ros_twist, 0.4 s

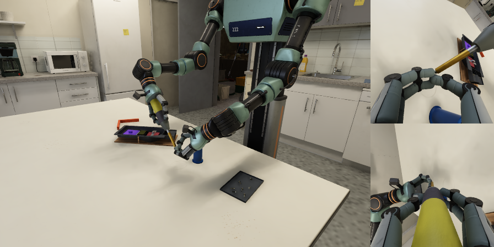R 585 -37 956, 1 65 -76, 5 -76 -65, 28, tips 0 -23 146, 12 22 146, -12 22 146. L 581 49 851, 34 -71 -62, -56 -68 48, 0, tips 0 4 128, 12 -4 130, -12 -3 130. Base. Camera 996 618 1221, -59 -73 -35, -78 63 0

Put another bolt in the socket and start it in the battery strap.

right_twist: {linear: {x: -0.007, y: 0.003, z: 0.004}, angular: {x: -0.01, y: -0.26, z: 0.31}}
right_gripper: {position: 0.013}
right_thumb: {thumb_x: 0.000, thumb_y: 0.000, thumb_z: 0.000}
right_index: {index_x: 0.000, index_y: 0.000, index_z: 0.000}
right_middle: {middle_x: 0.000, middle_y: 0.000, middle_z: 0.000}
left_twist: {linear: {x: 0.000, y: 0.000, z: 0.000}, angular: {x: 0.00, y: 0.00, z: 0.00}}
left_gripper: {position: 0.000}
left_thumb: {thumb_x: 0.000, thumb_y: 0.000, thumb_z: 0.000}
left_index: {index_x: 0.000, index_y: -0.003, index_z: 0.001}
left_middle: {middle_x: 0.000, middle_y: 0.000, middle_z: 0.000}
cmd_vel: {linear: {x: 0.000, y: 0.000}, angular: {z: 0.000}}
